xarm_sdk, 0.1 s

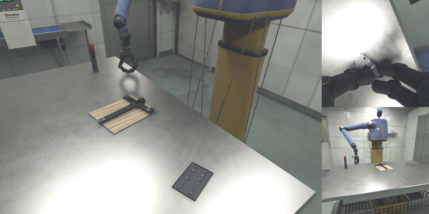R 405 -558 15, -1 0 -100, -86 51 1, 0, tips 0 -12 159, 15 11 161, -15 5 158. Base. Camera 1068 824 669, -48 -69 -54, -82 57 0
arm.set_servo_cartesian([405.2, -557.7, 14.6, 179.5, -0.1, -120.4])
arm.set_gripper_position(0)
arm.move_thumb(0.0, -12.1, 158.7)
arm.move_index(15.2, 11.1, 160.8)
arm.move_middle(-15.2, 5.0, 158.1)
base.move(0.0, 0.0, 0.0)

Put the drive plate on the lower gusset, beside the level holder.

arm.set_servo_cartesian([405.0, -558.0, 21.6, 179.5, -0.1, -120.4])
arm.move_thumb(0.0, -7.2, 155.6)
arm.move_index(15.2, 5.2, 158.4)
arm.move_middle(-15.2, 4.9, 158.1)
